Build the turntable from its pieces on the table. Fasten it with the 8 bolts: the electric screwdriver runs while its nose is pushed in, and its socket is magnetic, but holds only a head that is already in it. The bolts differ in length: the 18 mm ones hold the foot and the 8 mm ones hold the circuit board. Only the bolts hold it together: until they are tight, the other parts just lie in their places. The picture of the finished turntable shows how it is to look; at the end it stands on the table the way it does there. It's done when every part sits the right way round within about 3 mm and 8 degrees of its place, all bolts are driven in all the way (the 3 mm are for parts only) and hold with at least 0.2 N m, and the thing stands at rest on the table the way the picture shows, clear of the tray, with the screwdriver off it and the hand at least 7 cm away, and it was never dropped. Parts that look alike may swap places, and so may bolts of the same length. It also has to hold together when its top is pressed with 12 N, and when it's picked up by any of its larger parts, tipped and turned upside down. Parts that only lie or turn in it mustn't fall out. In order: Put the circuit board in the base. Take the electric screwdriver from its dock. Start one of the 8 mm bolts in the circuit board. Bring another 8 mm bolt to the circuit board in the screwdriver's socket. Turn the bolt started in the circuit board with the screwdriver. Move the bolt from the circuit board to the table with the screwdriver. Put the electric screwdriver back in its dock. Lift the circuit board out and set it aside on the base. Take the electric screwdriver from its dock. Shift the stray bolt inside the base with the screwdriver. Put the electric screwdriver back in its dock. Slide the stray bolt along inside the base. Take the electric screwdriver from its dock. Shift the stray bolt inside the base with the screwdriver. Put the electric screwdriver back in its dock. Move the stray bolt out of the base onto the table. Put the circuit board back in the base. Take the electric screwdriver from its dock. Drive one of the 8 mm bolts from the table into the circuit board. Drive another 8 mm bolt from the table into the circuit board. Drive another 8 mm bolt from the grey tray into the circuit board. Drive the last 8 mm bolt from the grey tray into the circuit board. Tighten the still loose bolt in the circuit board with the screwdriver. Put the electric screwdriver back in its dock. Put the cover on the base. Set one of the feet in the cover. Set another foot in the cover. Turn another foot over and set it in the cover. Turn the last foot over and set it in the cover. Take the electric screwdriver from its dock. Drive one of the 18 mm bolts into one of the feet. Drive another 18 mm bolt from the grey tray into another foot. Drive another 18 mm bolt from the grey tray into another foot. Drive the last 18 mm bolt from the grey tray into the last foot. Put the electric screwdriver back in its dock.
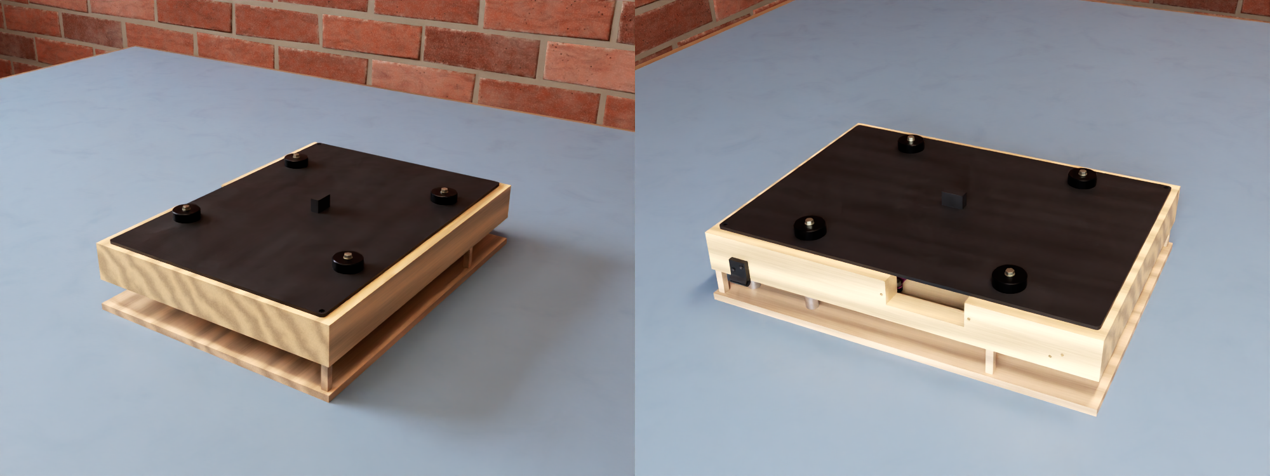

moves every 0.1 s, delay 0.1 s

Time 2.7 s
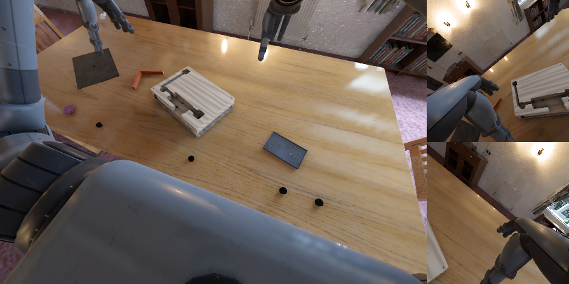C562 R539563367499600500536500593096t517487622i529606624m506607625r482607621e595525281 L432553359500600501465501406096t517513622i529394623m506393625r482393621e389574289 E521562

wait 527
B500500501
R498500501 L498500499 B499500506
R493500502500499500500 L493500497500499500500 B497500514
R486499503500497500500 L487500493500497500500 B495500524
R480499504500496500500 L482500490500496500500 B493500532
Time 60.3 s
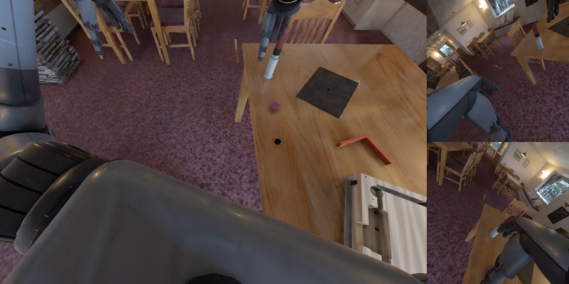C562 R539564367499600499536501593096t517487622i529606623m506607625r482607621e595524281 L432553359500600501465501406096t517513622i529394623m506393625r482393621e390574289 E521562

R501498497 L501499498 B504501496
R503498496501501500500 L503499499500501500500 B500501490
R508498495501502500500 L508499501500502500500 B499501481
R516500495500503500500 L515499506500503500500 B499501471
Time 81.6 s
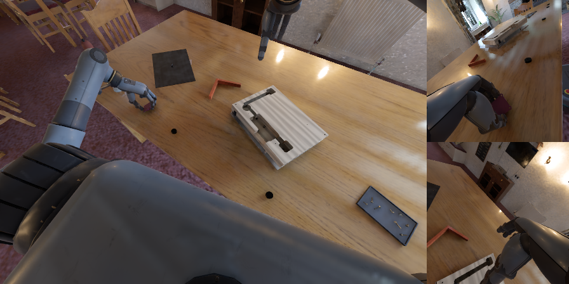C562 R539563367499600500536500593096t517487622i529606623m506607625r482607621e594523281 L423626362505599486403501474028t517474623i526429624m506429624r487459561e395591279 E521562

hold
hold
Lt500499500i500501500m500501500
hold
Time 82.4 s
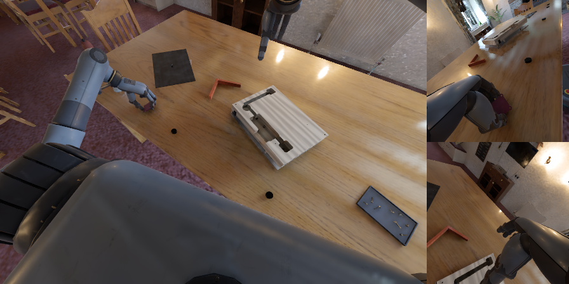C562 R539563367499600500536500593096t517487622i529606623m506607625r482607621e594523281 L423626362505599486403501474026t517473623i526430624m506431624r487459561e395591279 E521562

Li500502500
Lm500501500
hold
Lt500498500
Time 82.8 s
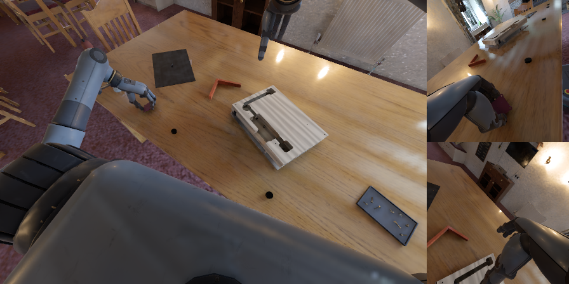C562 R539563367499600500536500593096t517487622i529606623m506607625r482607621e594523281 L423626362505599486403501474025t517473623i526431625m506431624r487459561e395591279 E521562

hold
Lt500497500i500502500m500501500
hold
hold
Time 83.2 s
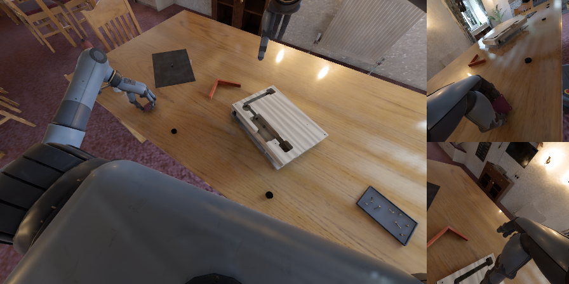C562 R539563367499600500536500593096t517487622i529606623m506607625r482607621e594523281 L423626362505599486403501474024t517472624i526431625m506432624r487459561e395591279 E521562

Lt500497499i500503499m500501500
hold
Lm500501500
Li500502500
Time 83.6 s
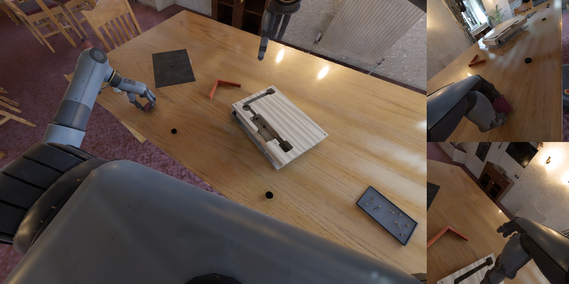C562 R539563367499600500536500593096t517487622i529606623m506607625r482607621e594523281 L423626362505599486403501474022t517471623i525432624m506433624r487459561e395591279 E521562

hold
hold
hold
hold
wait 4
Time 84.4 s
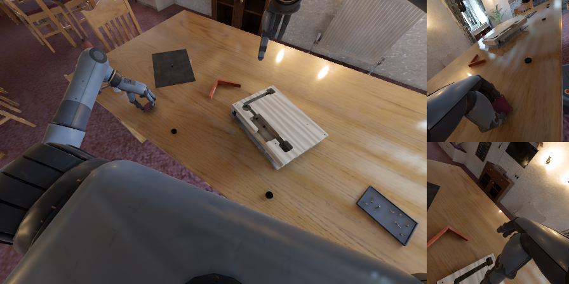C562 R539563367499600500536500593096t517487622i529606623m506607625r482607621e594523281 L423626362505599486403501474022t517470623i525432625m506433624r487459561e395591279 E521562

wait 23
Li500503499
hold
hold
Li500502500
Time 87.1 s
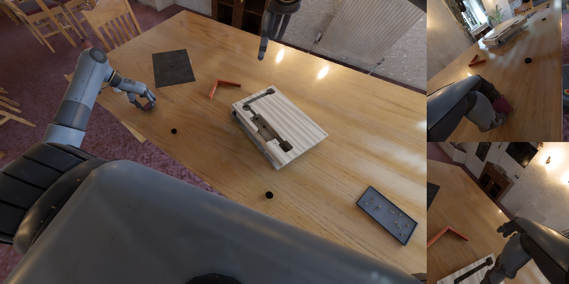C562 R539563367499600500536500593096t517487622i529606623m506607625r482607621e594523281 L423626362505599486403501474021t517471623i525432624m506433624r487459561e395591279 E521562

hold
hold
hold
hold
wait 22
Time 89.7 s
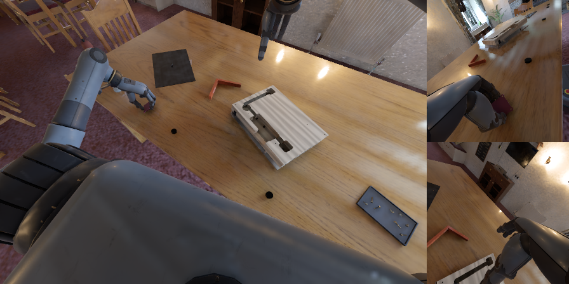C562 R539563367499600500536500593096t517487622i529606623m506607625r482607621e594523281 L423626362505599486403501474021t517470623i525432625m506433624r487459561e395591279 E521562

hold
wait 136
Lt500499500
L499498499501501500500
L499496499503501500500
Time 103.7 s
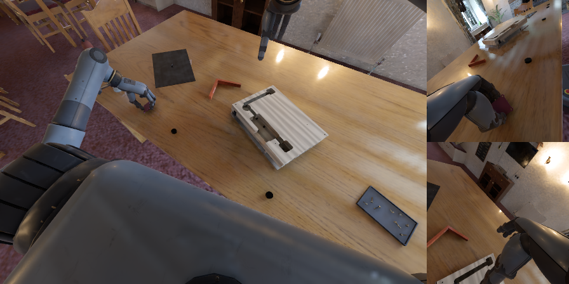C562 R539563367499600500536500593096t517487622i529606623m506607625r482607621e594523281 L423626362505599486403501474021t517470623i525432625m506433624r487459561e395591279 E521562

L499495498505500499500i500501500r500500501
L499496498506500499500
L499496497507500498500
L500501500499500500500r500501501
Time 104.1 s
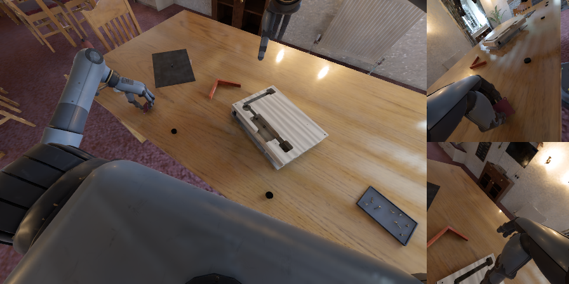C562 R539563367499600500536500593096t517487622i529606623m506607625r482607621e594523281 L423624361506600494403504475020t517470623i525434624m506433624r487459562e395592274 E521562

hold
hold
Li500501500
L500499499
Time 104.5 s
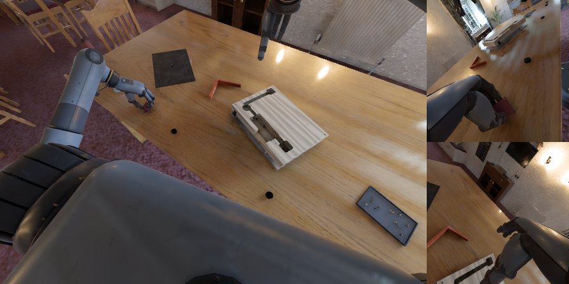C562 R539563367499600500536500593096t517487622i529606623m506607625r482607621e594523281 L423625361505600492403503475020t517470623i525433624m506433624r487459563e395591276 E521562

hold
hold
hold
hold
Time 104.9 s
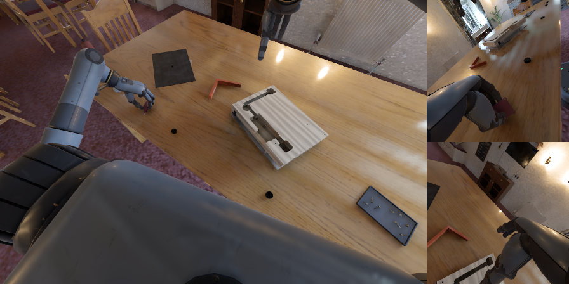C562 R539563367499600500536500593096t517487622i529606623m506607625r482607621e594523281 L423624361506600492403503475019t517470623i525434624m506433624r487459563e395591276 E521562

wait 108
L501499499t500497500i500501500m500502500
L501498498503500499500t501493498i500503499m500504499r500499498
L500498498505500498500t501492498i500504499m500504499r500500497
L498497497505499498500t501493498i500504499m500504499r500500497
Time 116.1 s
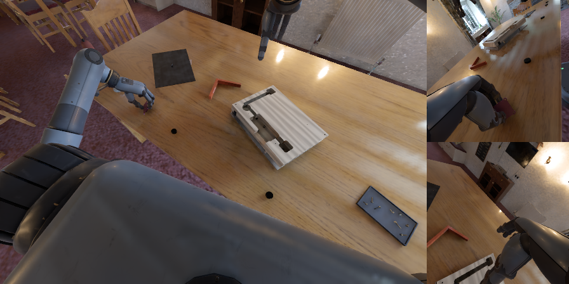C562 R539563367499600500536500593096t517487622i529606623m506607625r482607621e594523281 L423624361506600495403505475013t517465622i525436624m506436624r487459562e395592274 E521562

L496496497505499498500r500500497
L496497496505500497500
L496497497504500496500t499501501r500499498
L498497498502500496500t500499500i500501500m500501500
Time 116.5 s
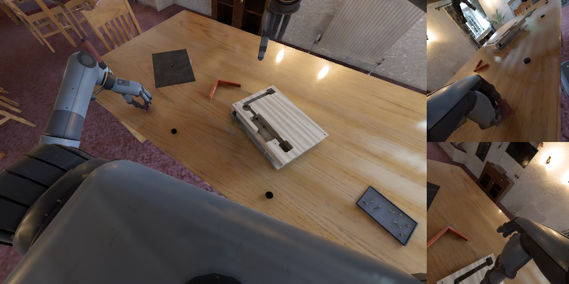C562 R539563367499600500536500593096t517487622i529606623m506607625r482607621e594523281 L422623360511599502404511475005t518460621i525439623m506439623r487459558e395594270 E521562

L499497498501500496500t500498500r500499499
L497498498501500497500i500502500m500502500r500499499
L496498499500500498500t500498500i500502500
L496499499500500498500t500498500i500502500m500502500
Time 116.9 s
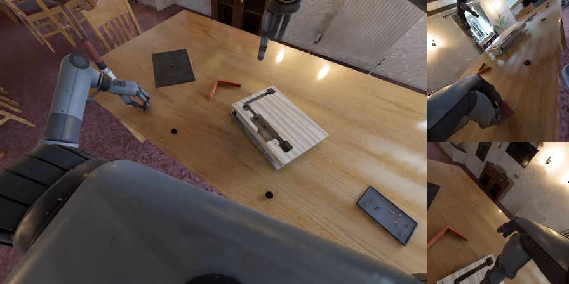C562 R539563367499600500536500593096t517487622i529606623m506607625r482607621e594523281 L420621359516599504404516475002t518459621i525441623m506440623r486458557e395594269 E521562

L497500500500500498500i500502500
L499500500500500499500t500498500m500502500
Lt500498500i500502500
Lt500497499i500502499
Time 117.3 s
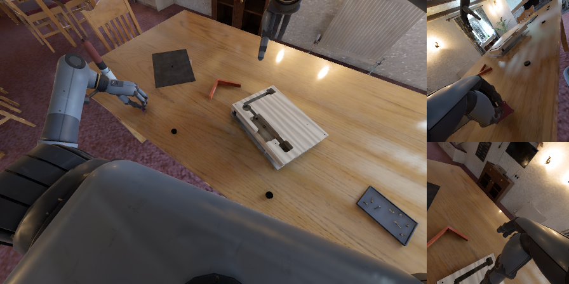C562 R539563367499600500536500593096t517487622i529606623m506607625r482607621e594523281 L420621359518598504405518475000t518458621i525442624m506442623r486457557e395595269 E521562

Li500503499m500502499
Lm500502500
Lt500498500i500502500
Lm500501500
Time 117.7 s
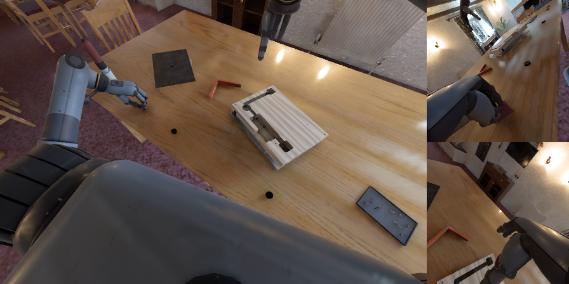C562 R539563367499600500536500593096t517487622i529606623m506607625r482607621e594523281 L420621359518598505405518475000t518458622i524443624m506443623r486457557e395595269 E521562

Lt500499500
hold
Lt500501500i500501500r500500501
Lt500502501i500500501m500499501r500501502
Lr500501503
Lt499502501r500501504
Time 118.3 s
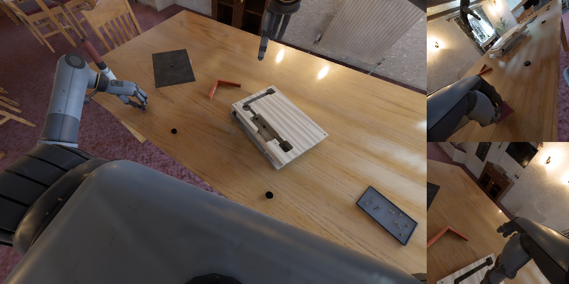C562 R539563367499600500536500593096t517487622i529606623m506607625r482607621e594523281 L420621359518598504405518475000t518459622i524442625m506442624r487458558e395595269 E521562

Lt499503500
Lt499505501i500499500r500501507
Lm500499501r500501505
Lr500501504
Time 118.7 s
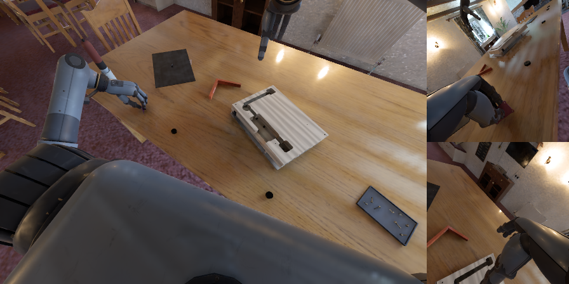C562 R539563367499600500536500593096t517487622i529606623m506607625r482607621e594523281 L420621359518598504405518475006t517464623i525441625m506442624r487460565e395595269 E521562

Li500499499
Li500500499
hold
hold
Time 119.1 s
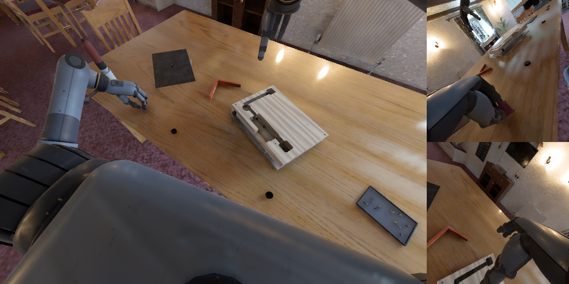C562 R539563367499600500536500593096t517487622i529606623m506607625r482607621e594523281 L420621359518598504405518475007t516465624i525441624m506441625r487460566e395595269 E521562

hold
hold
hold
hold
Lm500500499
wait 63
L499500499501500498500
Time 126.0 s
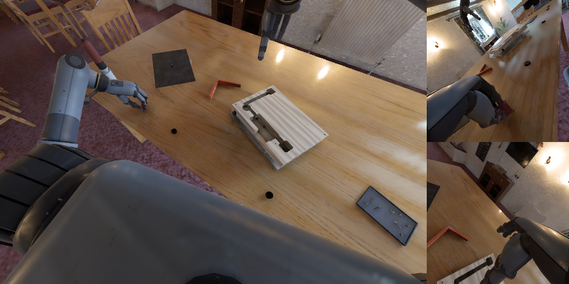C562 R539563367499600500536500593096t517487622i529606623m506607625r482607621e594523281 L420621359518598504405518475007t516465624i525441624m506441624r487460566e395595269 E521562

L500500500500500500500
hold
Lm500500501
hold
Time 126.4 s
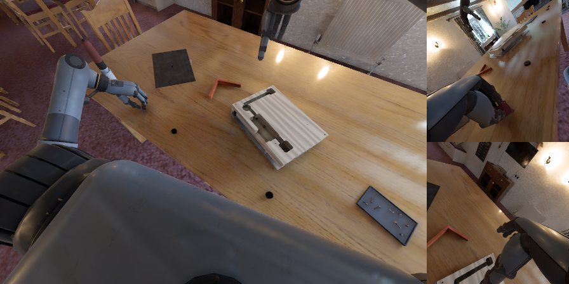C562 R539563367499600500536500593096t517487622i529606623m506607625r482607621e594523281 L420621359518598504405518475007t516465624i525441624m506441624r487460566e395595269 E521562

hold
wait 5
Lm500501499
hold
hold
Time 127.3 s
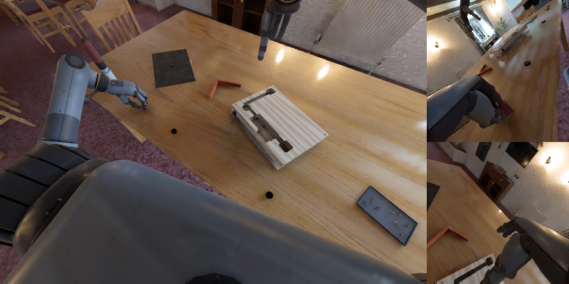C562 R539563367499600500536500593096t517487622i529606623m506607625r482607621e594523281 L420621359518598504405518475007t516465624i525441624m506442624r487460566e395595269 E521562

hold
hold
Lm500499501
hold
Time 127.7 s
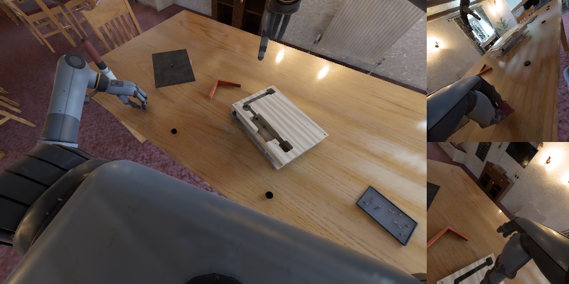C562 R539563367499600500536500593096t517487622i529606623m506607625r482607621e594523281 L420621359518598504405518475007t516465624i525441624m506442624r487460566e395595269 E521562

hold
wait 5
Lm500500499
hold
hold
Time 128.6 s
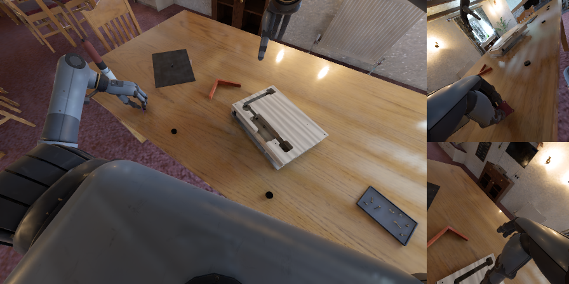C562 R539563367499600500536500593096t517487622i529606623m506607625r482607621e594523281 L420621359518598504405518475007t516465624i525441624m506441624r487460566e395595269 E521562

hold
Lm500500501
hold
hold
hold
hold
hold
hold
hold
hold
hold
Lm500500499
hold
hold
hold
Lm500500501
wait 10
Lm500500499
hold
hold
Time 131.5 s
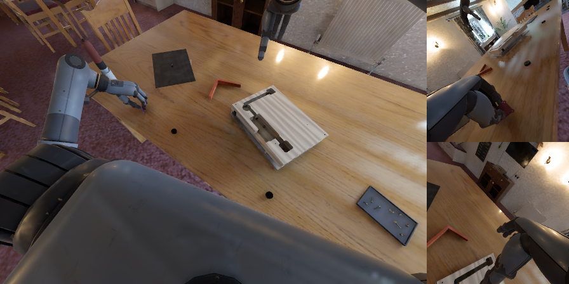C562 R539563367499600500536500593096t517487622i529606623m506607625r482607621e594523281 L420621359518598504405518475007t516465624i525441624m506442625r487460566e395595269 E521562

hold
Lm500500501
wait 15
Lm500500499
hold
hold
hold
Lm500500501
hold
hold
hold
hold
hold
hold
hold
hold
hold
hold
hold
hold
hold
hold
L499499500500500499500
L497499499501500497500
L496499499502500496500
